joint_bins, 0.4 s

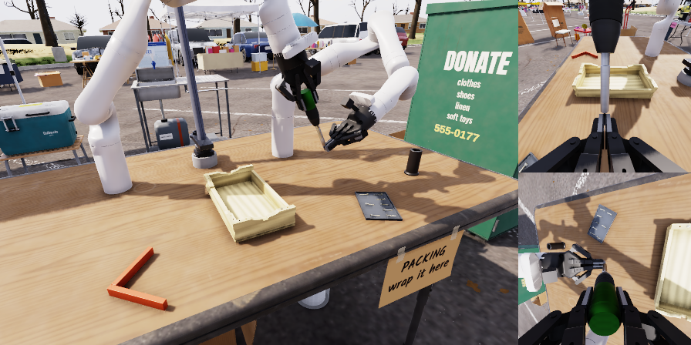R joints 74 40 52 66 -53 76 -24, 420 210 309, 0 42 -91, 1 -91 -42, 33. L joints -71 64 -63 108 -4 55 110, 419 303 163, 0 -87 -49, -100 -1 1, 2. Camera 1073 -218 460, -83 35 -43, 41 91 -4

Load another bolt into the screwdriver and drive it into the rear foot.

128 127 128 129 128 128 129 1 127 128 128 128 128 128 128 27
